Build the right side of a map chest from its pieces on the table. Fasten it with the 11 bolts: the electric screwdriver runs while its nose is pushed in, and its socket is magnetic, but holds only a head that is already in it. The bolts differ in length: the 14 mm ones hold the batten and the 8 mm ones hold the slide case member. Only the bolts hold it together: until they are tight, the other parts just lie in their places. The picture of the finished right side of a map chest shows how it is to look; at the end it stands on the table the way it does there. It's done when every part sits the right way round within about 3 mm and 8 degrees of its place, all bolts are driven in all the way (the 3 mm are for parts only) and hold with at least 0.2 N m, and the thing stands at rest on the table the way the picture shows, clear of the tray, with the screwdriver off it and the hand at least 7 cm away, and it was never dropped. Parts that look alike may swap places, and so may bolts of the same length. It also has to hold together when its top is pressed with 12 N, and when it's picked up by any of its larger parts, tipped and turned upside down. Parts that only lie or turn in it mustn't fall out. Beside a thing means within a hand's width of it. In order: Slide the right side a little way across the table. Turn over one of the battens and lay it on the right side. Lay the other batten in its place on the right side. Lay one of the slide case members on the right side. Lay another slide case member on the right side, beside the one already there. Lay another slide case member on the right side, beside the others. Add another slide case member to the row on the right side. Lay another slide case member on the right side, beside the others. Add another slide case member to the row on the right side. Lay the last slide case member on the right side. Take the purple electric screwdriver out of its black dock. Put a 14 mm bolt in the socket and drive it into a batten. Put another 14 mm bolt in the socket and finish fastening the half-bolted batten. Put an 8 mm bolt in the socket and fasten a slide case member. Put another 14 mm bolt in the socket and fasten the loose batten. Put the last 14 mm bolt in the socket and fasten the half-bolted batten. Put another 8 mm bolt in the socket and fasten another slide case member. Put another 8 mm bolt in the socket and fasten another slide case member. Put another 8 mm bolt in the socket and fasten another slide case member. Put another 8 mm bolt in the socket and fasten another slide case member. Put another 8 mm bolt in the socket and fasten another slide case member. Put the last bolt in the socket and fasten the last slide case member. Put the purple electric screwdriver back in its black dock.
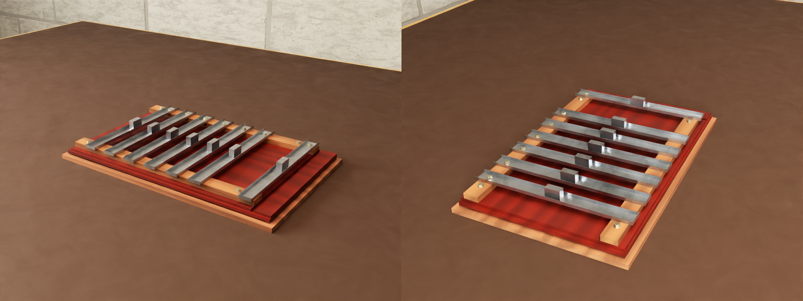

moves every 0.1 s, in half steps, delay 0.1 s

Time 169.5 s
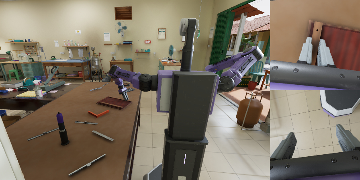C519 R667604523496591458400500510094e692517474 L477639573538590480453500412018e459551509

L490506497
L489506494
L492506491e496492495
L495506494
L498508499499496502500
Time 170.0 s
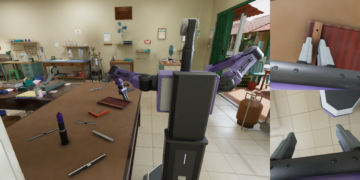C519 R667604523496591458401500510094e692517474 L476639572539590480453501412018e458551508

L499508502499494502500
hold
L499508502500494500500
L499508502500496500500
L499508502500500500500
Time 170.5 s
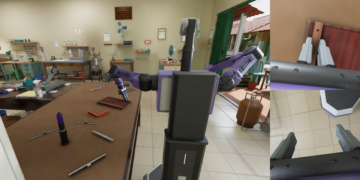C519 R667604523496591458400500510094e692516474 L476639572539590481454501411018e459551508

L499508502499504502500
L500508503499506502500
L500508503500508500500
hold
L499506502500502500500
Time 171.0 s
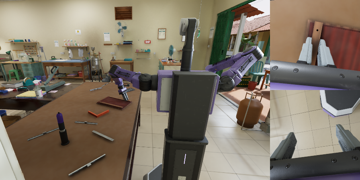C519 R667604523496591458400500510094e692516474 L476639572538590479452500412018e459551509

L497506500502498501500
L498506499502494501500
hold
hold
hold
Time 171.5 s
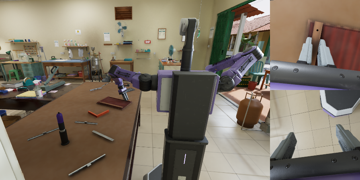C519 R667604523496591458401500510094e692516474 L476639572538590480453501412018e459550508

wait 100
L498504499
L498500499
L498498499
L497494500
L496492502
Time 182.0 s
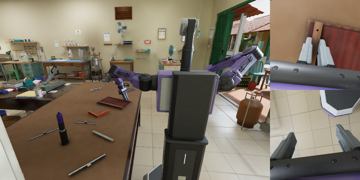C519 R667604523496591458401500510094e692516474 L476639572538590480453501412018e458550508

L494494505
L494498505
L494504505
hold
L496504502
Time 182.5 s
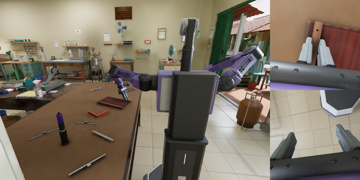C519 R667604523496591458401500510094e692516474 L476638573538590481454501411018e459550508

L497504500
hold
L496506499
L493504500
L493504500
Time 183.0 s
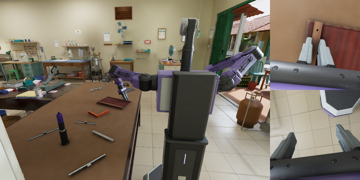C519 R667604523496591458401500510094e692516474 L475639573538590481453501412018e459551509

L494504498
L497504498
L500504497
L501506498
L503504500
L503506502
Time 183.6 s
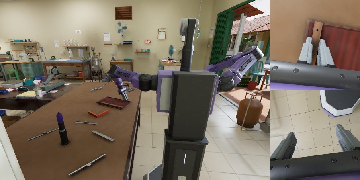C519 R667604523496591458401500510094e692516474 L475639572539590481453501412018e459551508

L504506505
L501506506
L496506505
L493506502
L492506501
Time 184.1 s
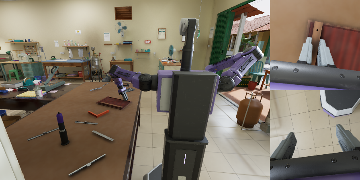C519 R667604523496591458400500510094e692516474 L475639573538590480454500411018e459551509

L491506498
L492506497
L494506495
L497506498
L497508500499498502500
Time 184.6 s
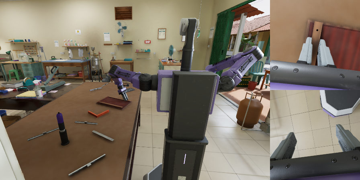C519 R667604523496591458401500510094e692516474 L475639573539590481453501412018e459551509

L497508500499494502500
hold
hold
L497508500500500500500
L497508500500504500500
L499508502499506502500
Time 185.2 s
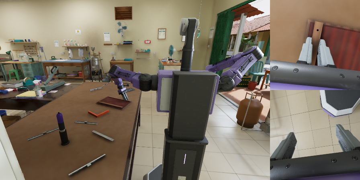C519 R667604523496591458401500510094e692516474 L475639573539590481455501411018e459551509

L499508502499508502500
hold
L499508502500504500500
L497508500500500500500
L497508500502498501500
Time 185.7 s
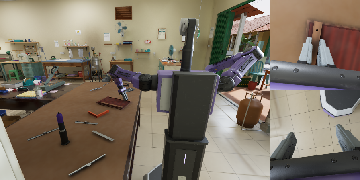C519 R667604523496591458400500510094e692516474 L475639573538590479452500412018e460551510

L497508500502496501500
hold
hold
hold
hold
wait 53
